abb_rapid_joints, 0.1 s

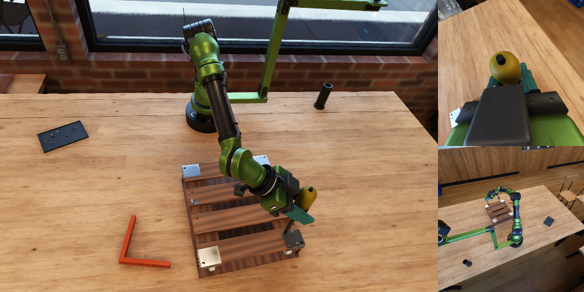R joints 19 38 28 82 27 63 -115, 539 166 210, 21 79 -58, 96 -27 0, 40. Camera 837 -120 778, -66 14 -74, 12 99 8
MoveAbsJ [19.2,38.3,28.2,81.6,27.1,63.2,-114.6], vmax, fine, tool0;
g_MoveTo 40.2;

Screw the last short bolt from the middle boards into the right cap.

MoveAbsJ [19.2,38.4,28.2,81.6,27.1,63.3,-114.7], vmax, fine, tool0;
g_MoveTo 24.1;
